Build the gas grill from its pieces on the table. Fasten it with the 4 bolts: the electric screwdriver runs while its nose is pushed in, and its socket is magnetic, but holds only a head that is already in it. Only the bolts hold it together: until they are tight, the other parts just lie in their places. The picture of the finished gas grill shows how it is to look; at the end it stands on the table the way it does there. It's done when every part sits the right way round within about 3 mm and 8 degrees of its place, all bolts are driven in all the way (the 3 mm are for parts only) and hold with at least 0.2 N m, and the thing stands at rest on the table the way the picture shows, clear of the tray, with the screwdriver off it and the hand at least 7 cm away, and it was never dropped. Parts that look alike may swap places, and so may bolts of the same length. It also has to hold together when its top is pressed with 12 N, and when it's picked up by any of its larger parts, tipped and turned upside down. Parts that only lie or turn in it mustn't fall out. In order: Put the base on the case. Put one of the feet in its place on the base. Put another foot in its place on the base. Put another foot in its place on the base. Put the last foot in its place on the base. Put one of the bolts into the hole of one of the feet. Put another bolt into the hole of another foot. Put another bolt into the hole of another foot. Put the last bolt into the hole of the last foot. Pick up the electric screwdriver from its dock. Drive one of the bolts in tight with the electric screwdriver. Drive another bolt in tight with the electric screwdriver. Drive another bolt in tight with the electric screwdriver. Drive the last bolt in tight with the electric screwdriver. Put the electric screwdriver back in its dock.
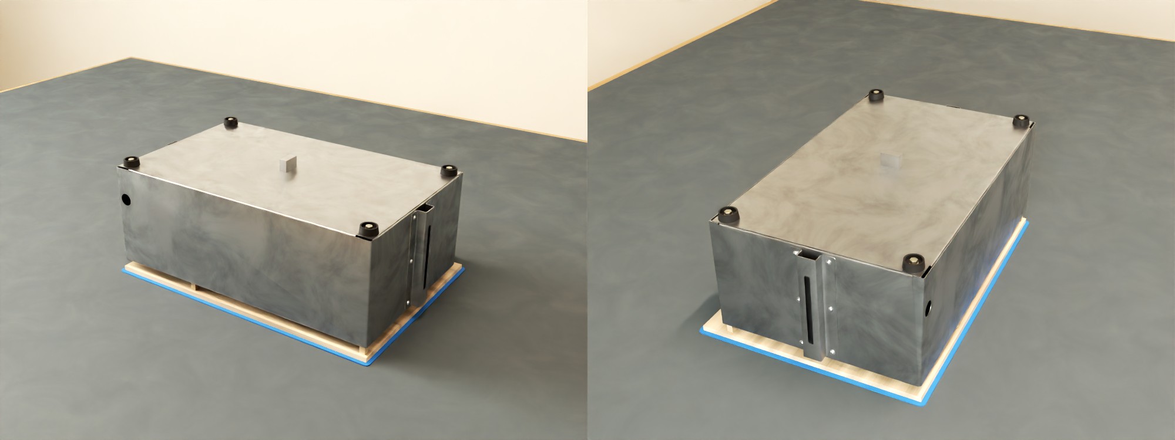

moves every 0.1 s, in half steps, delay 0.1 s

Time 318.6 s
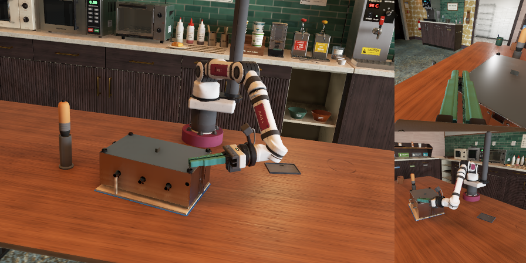C520 R502610492404511475475501597006

R500500500
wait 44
R500500500498500500500
R500502498497500497500
R502502499495500495500
R500502498495500497500
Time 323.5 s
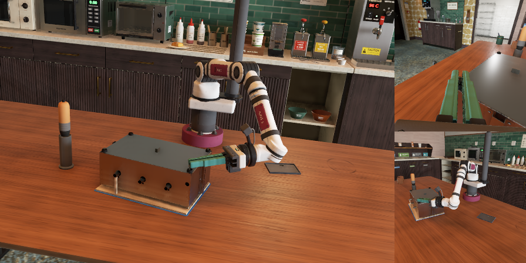C520 R502611491404512475475503597006

R500502500
R500502500500500500500
hold
R500502500
hold
